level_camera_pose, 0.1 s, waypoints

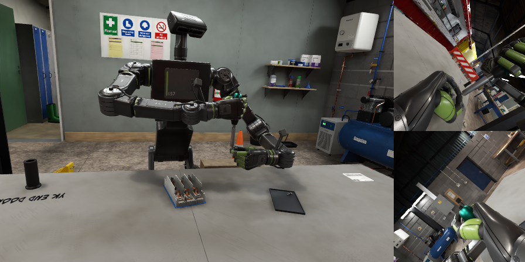R 184 104 900, 58 -8 81, 80 -13 -58, 0, tips 35 64 103, 20 38 68, 6 37 68, -9 33 63, -22 31 61. L 144 286 849, -90 -6 44, 44 1 90, 0, tips 18 -41 106, 19 -54 108, 6 -45 63, -10 -43 56, -22 -41 51. Base. Camera 441, 2 25 97, 100 -6 0
R546526475558492581580487442000t500500500i500500500m500500500r500500500l500500500 L536571462410494544544501590000t500500500i500500500m500500500r500500500l500500500 B500500500

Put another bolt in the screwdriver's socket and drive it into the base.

R546526475558492581580488442000t499501500i500509490m500508487r499511491l500510488 L536571462405494530530500595000t503482489i504517486r500500501l501500501 B500499500
